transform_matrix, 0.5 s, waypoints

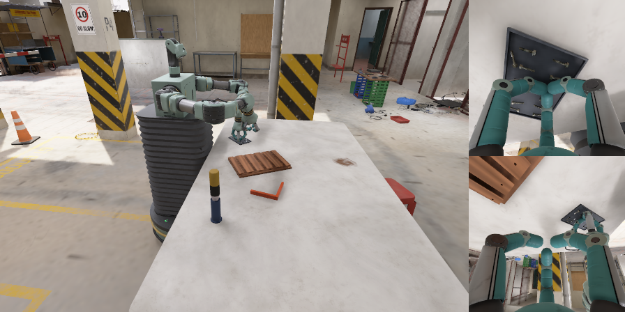R 496 -45 156, 14 51 -85, -72 64 26, 14, tips 0 -15 133, 13 7 133, -13 7 133. L 394 112 2, -1 5 -100, 4 -100 -5, 2, tips 0 10 131, 7 -4 130, -8 -4 131. Base. Camera 585 -1430 702, -13 88 -47, 99 14 0
right matrix: -0.682 -0.717 0.142 0.496 -0.573 0.645 0.506 -0.045 -0.455 0.264 -0.851 0.156; gripper: 0.014; thumb: 0.000 -0.015 0.133; index: 0.013 0.007 0.133; middle: -0.013 0.007 0.133
left matrix: 0.999 0.037 -0.011 0.394 0.038 -0.998 0.049 0.112 -0.009 -0.049 -0.999 0.002; gripper: 0.002; thumb: 0.000 0.010 0.131; index: 0.007 -0.004 0.130; middle: -0.008 -0.004 0.131
base: 0.000 0.000 0.000

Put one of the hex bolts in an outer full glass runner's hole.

right matrix: -0.682 -0.717 0.143 0.496 -0.573 0.646 0.504 -0.045 -0.454 0.262 -0.852 0.156; index: 0.013 0.008 0.133
left matrix: 0.999 0.030 -0.011 0.394 0.031 -0.998 0.049 0.112 -0.009 -0.049 -0.999 0.014; gripper: 0.000; thumb: 0.000 0.008 0.130; index: 0.004 -0.003 0.129; middle: -0.004 -0.002 0.129
